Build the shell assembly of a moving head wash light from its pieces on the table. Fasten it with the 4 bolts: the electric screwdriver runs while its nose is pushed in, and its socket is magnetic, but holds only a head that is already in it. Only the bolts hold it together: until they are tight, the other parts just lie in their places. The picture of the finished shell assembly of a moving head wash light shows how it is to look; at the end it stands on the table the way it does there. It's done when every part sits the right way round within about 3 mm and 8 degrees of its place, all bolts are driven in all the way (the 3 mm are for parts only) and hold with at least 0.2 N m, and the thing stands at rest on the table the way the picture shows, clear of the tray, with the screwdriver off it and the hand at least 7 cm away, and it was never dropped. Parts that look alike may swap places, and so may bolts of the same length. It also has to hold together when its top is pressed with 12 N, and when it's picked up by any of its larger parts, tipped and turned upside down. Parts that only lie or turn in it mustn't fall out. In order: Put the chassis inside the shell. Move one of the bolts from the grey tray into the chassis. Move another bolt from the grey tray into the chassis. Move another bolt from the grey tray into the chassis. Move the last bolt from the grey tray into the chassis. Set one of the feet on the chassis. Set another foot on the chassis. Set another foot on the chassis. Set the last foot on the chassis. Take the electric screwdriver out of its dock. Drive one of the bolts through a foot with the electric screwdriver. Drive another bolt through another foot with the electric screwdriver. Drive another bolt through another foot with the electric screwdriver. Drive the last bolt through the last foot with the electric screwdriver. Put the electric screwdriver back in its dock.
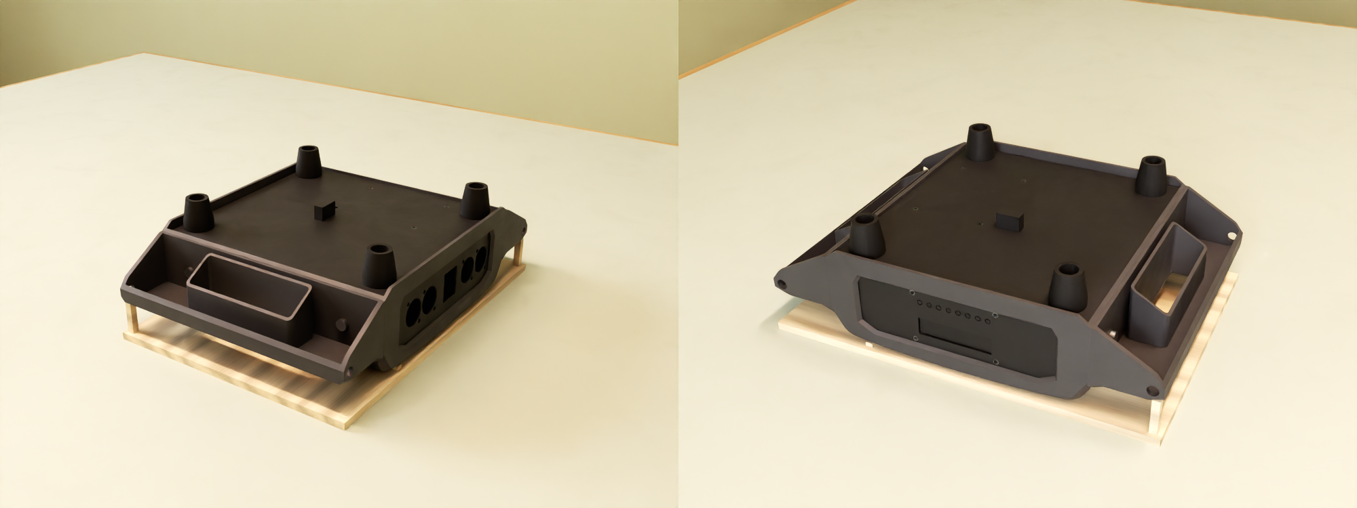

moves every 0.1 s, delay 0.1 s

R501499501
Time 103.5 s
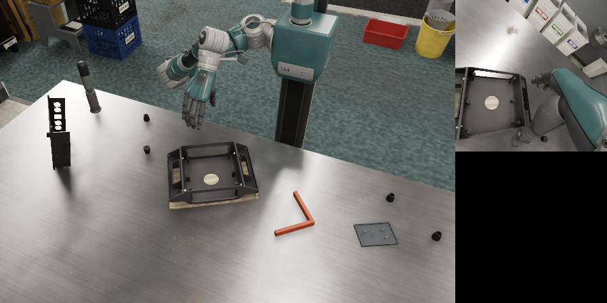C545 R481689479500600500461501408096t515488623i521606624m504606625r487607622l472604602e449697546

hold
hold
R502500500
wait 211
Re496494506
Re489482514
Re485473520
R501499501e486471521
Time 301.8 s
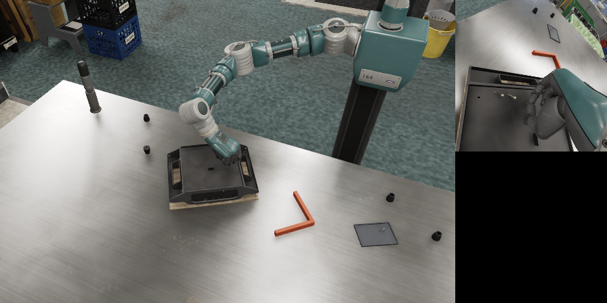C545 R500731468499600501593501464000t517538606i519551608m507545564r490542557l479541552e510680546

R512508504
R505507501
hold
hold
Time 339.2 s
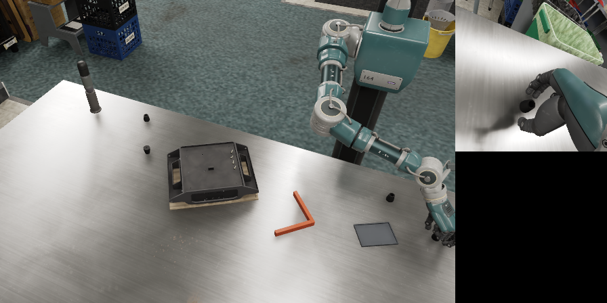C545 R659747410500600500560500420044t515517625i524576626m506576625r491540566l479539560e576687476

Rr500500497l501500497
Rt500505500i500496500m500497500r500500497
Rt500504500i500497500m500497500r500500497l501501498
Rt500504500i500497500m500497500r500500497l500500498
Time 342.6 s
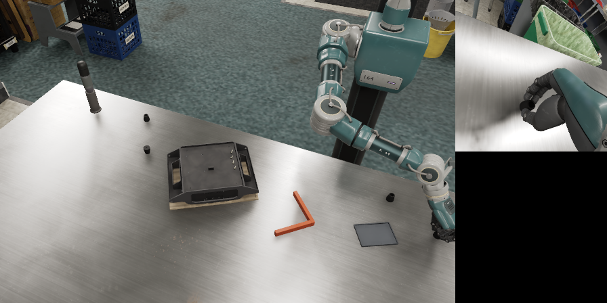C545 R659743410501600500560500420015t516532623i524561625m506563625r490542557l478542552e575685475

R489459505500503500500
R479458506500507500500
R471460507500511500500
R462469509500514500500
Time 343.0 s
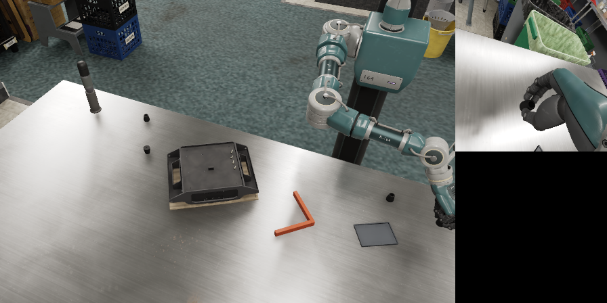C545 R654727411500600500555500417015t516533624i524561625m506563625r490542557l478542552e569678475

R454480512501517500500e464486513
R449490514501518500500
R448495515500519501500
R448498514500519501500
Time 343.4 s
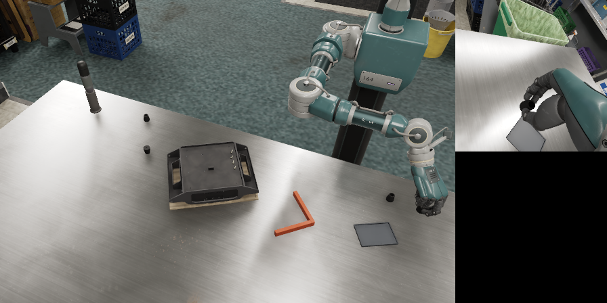C545 R635718415501600500535500406015t516533624i524561625m506563625r490542557l478542552e554672480

R448499514501519500500e467498523
R449500515501519500500
R450500516500518501500
R451502516501518501500e473499525
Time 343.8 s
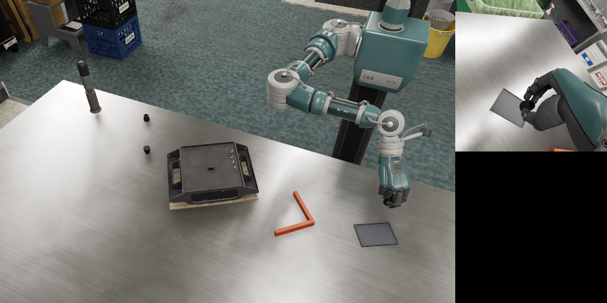C545 R613717421501600500507500400015t516533624i524561625m506563625r490542557l478542552e540671490

R451501515501519500500
R451501515500519500500
R451501516500519501500
R451500515501519501500e480497525
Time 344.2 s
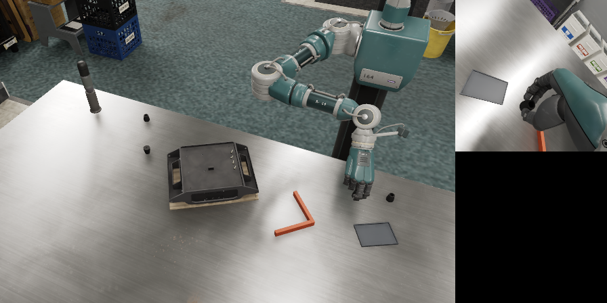C545 R592717427501600500481500402015t516533624i524561625m506563625r490542557l478542552e528671501

R451499512501519501500
R450499511500518501500
R449498512500518500500
R449501514501519500500e486498527
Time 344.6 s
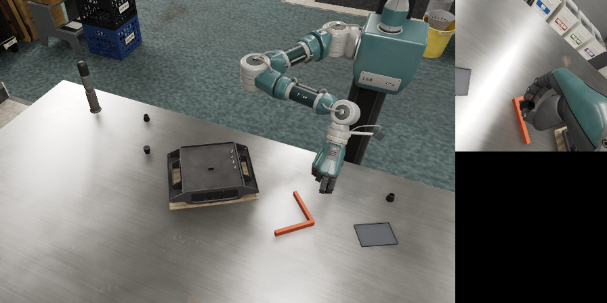C545 R570717432500600500455500411014t516533624i524561625m506563625r490542557l478542552e520671512

R451500514500519501500
R452500513500519501500
R451501513500519500500
R450499513500519500500e491497522
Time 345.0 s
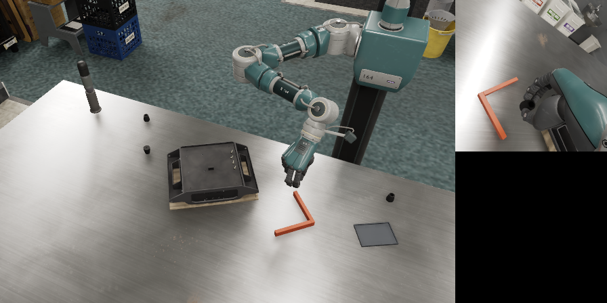C545 R549718437500600500432500426014t516533624i524561625m506563625r490542557l478542552e515671522

R449499514500519501500
R449498514501518501500
R449498514501518501500
R452499513500517500500e496497515
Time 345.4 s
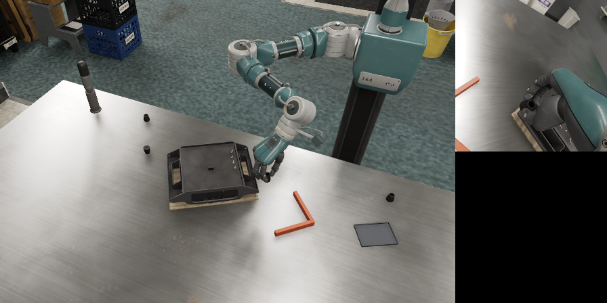C545 R527717442500600500415500447014t516533624i524561625m506563625r490542557l478542552e511670531

R457499512500516500500
R468504508500512501500t501505499
R480512505500508501500
R490514502500504501500i499497500
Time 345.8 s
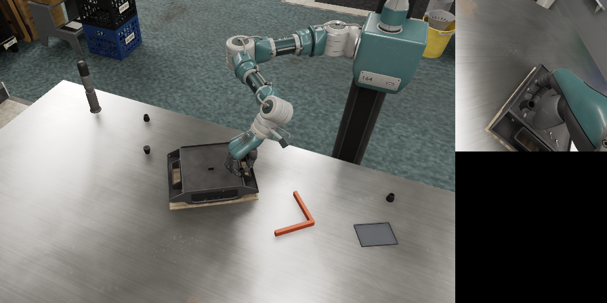C545 R509718447501600500406501467014t516533624i524561625m506563625r490542557l478542552e510669536

R497511502m501497500
hold
R501501501t500506498m500496499
hold
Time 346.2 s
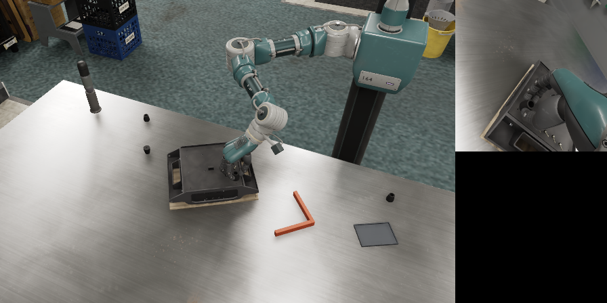C545 R506723447500600500404500471014t516533624i523561626m507563625r490542557l478542552e510671536

R501499500500501500500
hold
R502499500
hold
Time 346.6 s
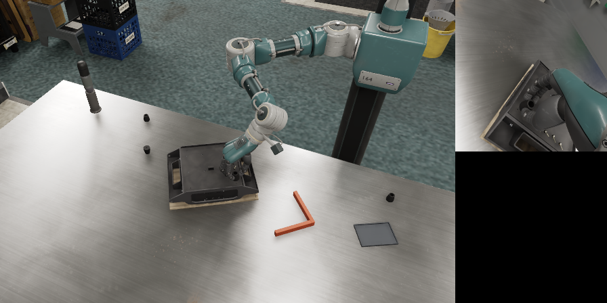C545 R506723447500600500404500472014t516533623i523561626m506563625r490542557l478542552e510671536

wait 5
Rt499505499
R501499501
Ri500497499
hold
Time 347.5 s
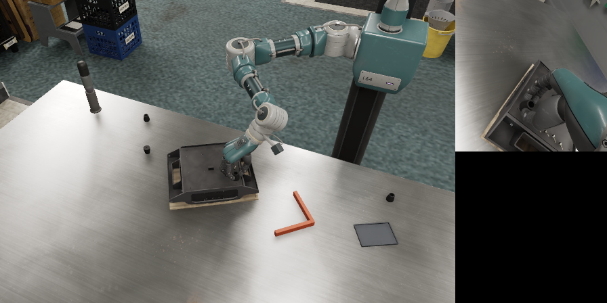C545 R506723447500600500404500471014t516533624i523561626m506563625r490542557l478542552e510671536

hold
Rt501506498
hold
hold
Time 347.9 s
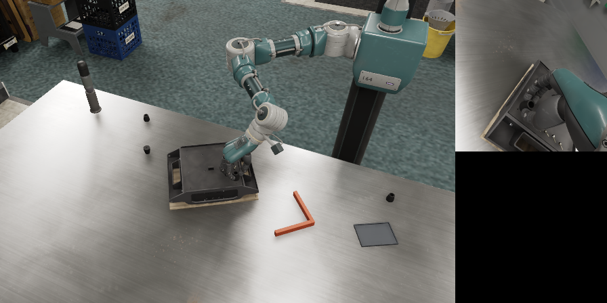C545 R506723447500600500404500471014t516533624i524561625m506563625r490542557l478542552e510671536

hold
hold
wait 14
R502502500
R503505500
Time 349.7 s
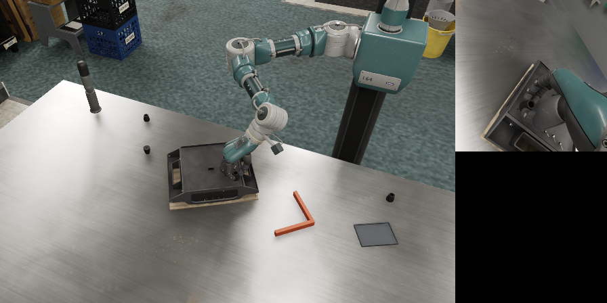C545 R506723447500600500404500472014t516533624i524561625m506563625r490542557l478542552e510671536

R504509501
R505511501
R504510501
R502507500
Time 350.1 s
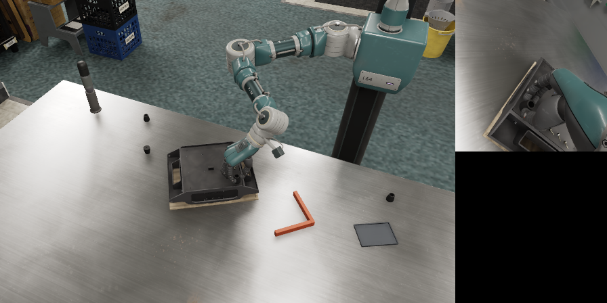C545 R507727448500600500404500471014t516533624i524561625m506563625r490542557l478542552e510673536

R501503500
hold
hold
hold
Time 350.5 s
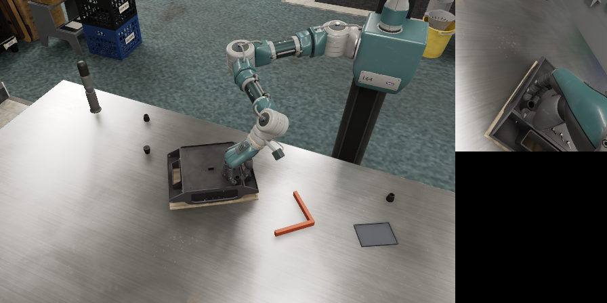C545 R507728447500600500404500472014t516533624i524561625m506562625r490542557l478542552e510674536

hold
Rm500497499
Rt500503500i500499500m500499500
Rt500499500i500501500m500501500
Rt500499500
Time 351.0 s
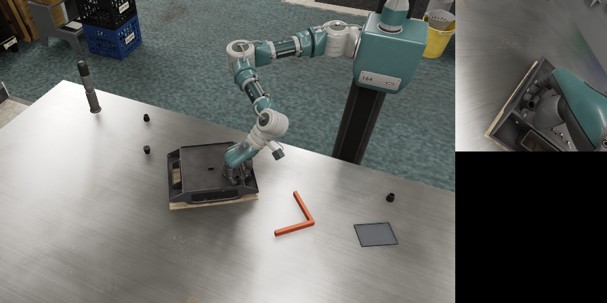C545 R507728447500600500404500472014t516532624i524561625m506563625r490542557l478542552e510674536

Rt500497500i500502500m500502500
Rt500497500i500503500m500503500
R502499501t500496500i500506500m500505500r500499501l500500501
Rt500492500i500509500m500508500r500500503
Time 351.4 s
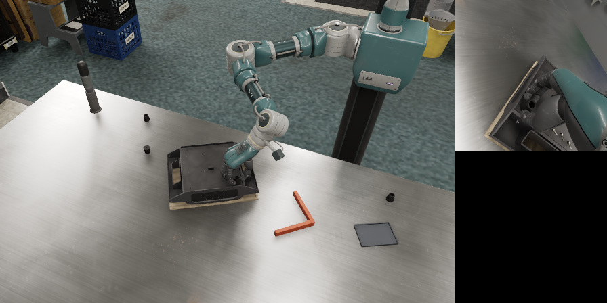C545 R507729447500600500404500471020t516530624i524563625m506565625r490542557l479542552e510674535

Ri500508500r500499505l500499504
Rt499495500r500499506l500499505
Rr500499505l500499504
Rr500499504l500499503
